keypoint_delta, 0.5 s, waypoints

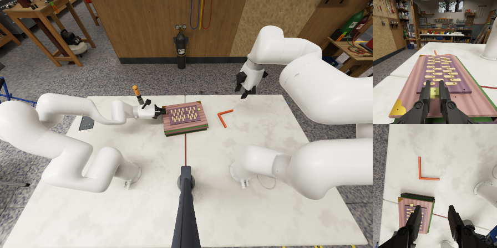R 291 465 494, 0 100 0, 35 0 -94, 50. L -165 668 522, 97 16 17, 18 0 -98, 16. Camera 794, 0 85 53, 100 0 0

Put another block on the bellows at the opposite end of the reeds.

R500500500500500500500500500 L509514501499479520504479489
